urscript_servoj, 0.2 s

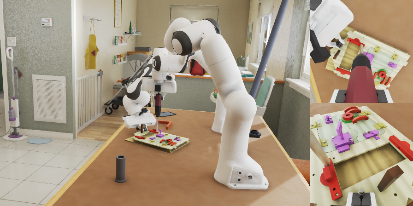R joints -12 49 27 107 34 66 38, 534 -109 38, -56 66 -50, 77 64 0, 2. L joints -5 28 60 111 -29 57 -22, 456 -100 239, 0 -1 -100, -100 0 0, 34. Camera 208 1623 590, 15 -96 -22, -99 -16 4
servoj([-0.2127, 0.8563, 0.4690, 1.8611, 0.5893, 1.1498, 0.6564]) # right
rq_move(250) # right
servoj([-0.0879, 0.4925, 1.0421, 1.9420, -0.5027, 0.9871, -0.3876]) # left
rq_move(145) # left

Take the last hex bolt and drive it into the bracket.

servoj([-0.2137, 0.8507, 0.4688, 1.8654, 0.5893, 1.1477, 0.6578]) # right
rq_move(254) # right
servoj([-0.0988, 0.4769, 1.0563, 1.9348, -0.4854, 1.0040, -0.3979]) # left
rq_move(255) # left
